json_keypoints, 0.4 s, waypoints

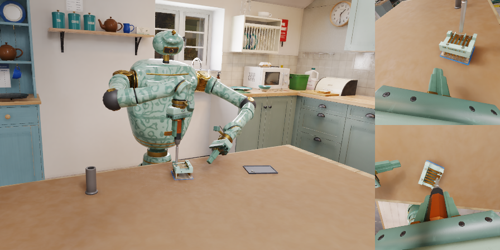R 471 -115 202, -3 -2 -100, 33 -94 1, 29. L 520 38 66, 26 -78 -57, -93 -5 -36, 0. Base. Camera 1618 -724 549, -84 49 -23, 49 87 4
{"right": {"points": [474.6, -112.2, 321.6, 463.3, -91.5, 201.4, 479.4, -137.9, 201.9]}, "left": {"points": [488.9, 131.2, 134.3, 511.1, 37.2, 62.4, 529.7, 38.2, 69.6]}, "base": [0.0, 0.0, 0.000]}

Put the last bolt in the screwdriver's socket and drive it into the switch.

{"right": {"points": [474.5, -112.2, 322.3, 464.9, -96.2, 202.2, 477.7, -133.0, 202.6]}, "left": {"points": [534.5, 184.2, 155.3, 542.2, 130.4, 47.1, 567.9, 116.6, 60.5]}, "base": [0.0, 0.1, 0.000]}
